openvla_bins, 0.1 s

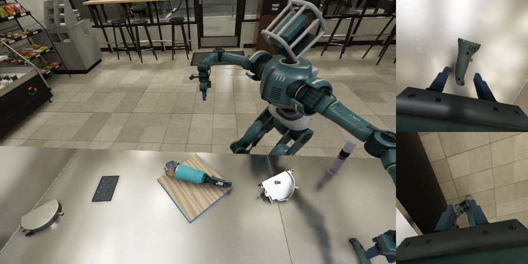R 46 -240 1291, 6 74 67, 13 -67 73, 40. L 617 424 642, 0 74 68, -99 -11 12, 58. Base. Camera 1618, -6 -74 -67

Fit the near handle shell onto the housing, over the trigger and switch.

128 128 128 128 128 128 93 128 128 129 128 128 128 133 128 128 128
